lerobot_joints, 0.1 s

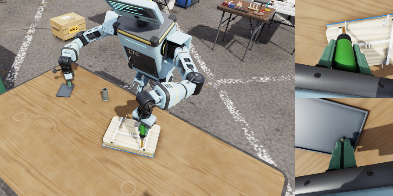R joints 46 60 -35 105 61 -89 -120, 426 -399 15, 0 0 -100, -49 -87 0, 3. L joints 112 50 -84 75 88 -94 26, 582 388 207, -1 0 -100, 2 -100 0, 33. Torso joints 429. Base. Camera 1232 803 1094, -64 -40 -65, -58 81 7
{"right_j1.pos": 46.3, "right_j2.pos": 60.1, "right_j3.pos": -35.0, "right_j4.pos": 105.5, "right_j5.pos": 60.9, "right_j6.pos": -88.7, "right_j7.pos": -120.5, "right_grip.pos": 3, "left_j1.pos": 112.0, "left_j2.pos": 50.4, "left_j3.pos": -84.2, "left_j4.pos": 75.4, "left_j5.pos": 87.7, "left_j6.pos": -93.6, "left_j7.pos": 25.7, "left_grip.pos": 30, "t1.pos": 429.2, "forward.pos": 0.0, "left.pos": 0.0, "turn_left.pos": 0.0}

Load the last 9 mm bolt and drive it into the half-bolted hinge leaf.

{"right_j1.pos": 46.3, "right_j2.pos": 60.1, "right_j3.pos": -35.0, "right_j4.pos": 105.5, "right_j5.pos": 60.9, "right_j6.pos": -88.7, "right_j7.pos": -120.5, "right_grip.pos": 6, "left_j1.pos": 112.1, "left_j2.pos": 50.5, "left_j3.pos": -84.2, "left_j4.pos": 75.8, "left_j5.pos": 87.5, "left_j6.pos": -93.7, "left_j7.pos": 25.9, "left_grip.pos": 21, "t1.pos": 429.3, "forward.pos": 0.0, "left.pos": 0.1, "turn_left.pos": 0.0}
